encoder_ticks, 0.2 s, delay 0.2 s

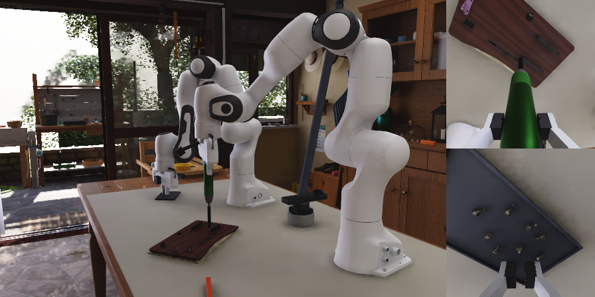R joints -58 18 11 157 -30 7 -28, 350 -599 31, 1 0 -100, -18 98 0, 8. L joints -2 -4 53 136 4 46 34, 369 -22 240, 1 0 -100, -25 -97 -1, 33. Camera 863 1145 487, -42 -90 -14, -90 43 -1
1389,2250,2176,3829,1704,2125,1735,8,2023,2001,2653,3598,2091,2575,2432,33

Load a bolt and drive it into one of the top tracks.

1389,2250,2175,3829,1704,2125,1735,9,2022,2019,2656,3597,2073,2566,2447,0
